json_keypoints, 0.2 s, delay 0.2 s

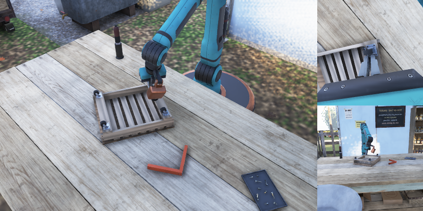R 565 22 80, -13 -25 -96, -88 48 0, 6. Base. Camera 1261 757 889, -52 -52 -68, -69 72 -1
{"arm": {"points": [581.4, 51.9, 195.0, 576.9, 15.3, 80.0, 553.9, 27.7, 79.9]}, "base": [0.0, 0.0, 0.000]}

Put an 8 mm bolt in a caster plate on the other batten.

{"arm": {"points": [581.8, 52.3, 194.7, 583.7, 11.4, 80.0, 547.5, 30.9, 79.8]}, "base": [-0.1, -0.2, 0.000]}
